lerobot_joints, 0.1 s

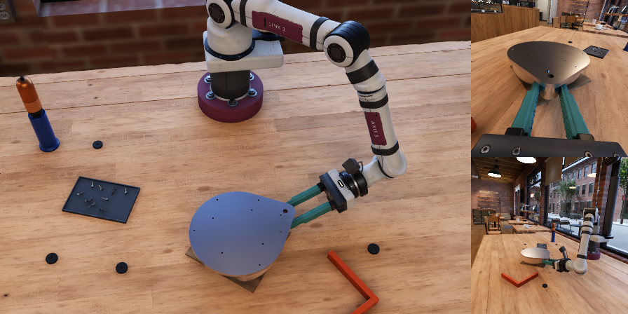R joints -42 76 77 -95 107 -58, 402 73 41, 26 -93 -24, -96 -27 0, 31. Camera 985 -111 954, -64 8 -77, 12 99 0
{"j1.pos": -41.6, "j2.pos": 75.6, "j3.pos": 77.5, "j4.pos": -95.2, "j5.pos": 107.3, "j6.pos": -58.4, "grip.pos": 39}

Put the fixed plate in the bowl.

{"j1.pos": -41.5, "j2.pos": 75.6, "j3.pos": 77.5, "j4.pos": -95.9, "j5.pos": 107.5, "j6.pos": -58.5, "grip.pos": 0}
